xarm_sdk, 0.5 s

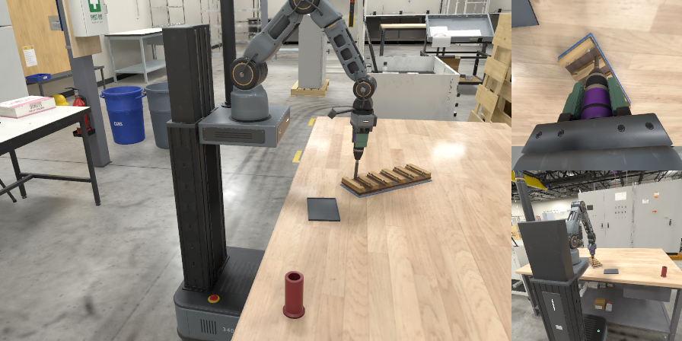R 459 -44 163, -3 2 -100, -26 97 3, 36. Base. Camera 436 -1423 616, -23 90 -38, 97 23 -3
arm.set_servo_cartesian([458.5, -43.6, 162.7, 178.5, -1.2, -165.1])
arm.set_gripper_position(324)
base.move(0.0, 0.0, 0.0)

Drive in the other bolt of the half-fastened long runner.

arm.set_servo_cartesian([461.7, -45.5, 159.1, 180.0, 0.2, -165.2])
arm.set_gripper_position(229)
